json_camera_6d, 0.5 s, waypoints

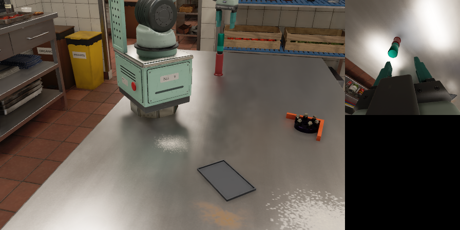R 254 -433 1476, 0 89 46, 79 28 -55, 62. Camera 1318, 0 -89 -46
{"arm": {"position": [0.254, -0.433, 1.476], "rotation": [0.613, -0.363, 0.702, 0.790, 0.278, -0.546], "gripper": 0.062}}

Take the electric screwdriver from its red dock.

{"arm": {"position": [0.242, -0.434, 1.509], "rotation": [0.584, -0.376, 0.719, 0.811, 0.268, -0.519], "gripper": 0.062}}
